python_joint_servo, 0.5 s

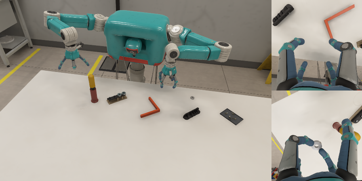R joints 94 67 -75 103 104 -98 23, 446 -274 997, -6 -10 -99, 82 56 -11, 22, tips 0 -18 111, 82 0 119, 0 17 111, -82 0 119. L joints 64 76 -51 133 -85 94 41, 340 281 926, -1 0 -100, 87 -50 0, 86, tips 0 50 123, 50 0 123, 0 -49 123, -50 0 123. Torso joints 383. Base. Camera 1302 339 1649, -74 -20 -64, -27 96 2
right.servo_j([1.638, 1.165, -1.302, 1.806, 1.820, -1.711, 0.398])
right.gripper.move(0.022)
right.move_thumb(0.000, -0.018, 0.111)
right.move_index(0.082, 0.000, 0.119)
right.move_middle(0.000, 0.017, 0.111)
right.move_ring(-0.082, 0.000, 0.119)
left.servo_j([1.113, 1.331, -0.883, 2.325, -1.486, 1.639, 0.714])
left.gripper.move(0.086)
left.move_thumb(0.000, 0.050, 0.123)
left.move_index(0.050, 0.000, 0.123)
left.move_middle(0.000, -0.049, 0.123)
left.move_ring(-0.050, 0.000, 0.123)
torso.move(0.383)
base.move(0.000, 0.000, 0.000)

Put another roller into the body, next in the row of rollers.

right.servo_j([1.728, 0.810, -1.317, 1.707, 1.829, -1.791, 0.305])
right.gripper.move(0.007)
right.move_thumb(0.000, -0.016, 0.109)
right.move_middle(0.000, 0.012, 0.108)
left.servo_j([1.112, 1.330, -0.884, 2.325, -1.486, 1.639, 0.713])
left.move_middle(0.000, -0.050, 0.123)
left.move_ring(-0.051, 0.000, 0.123)
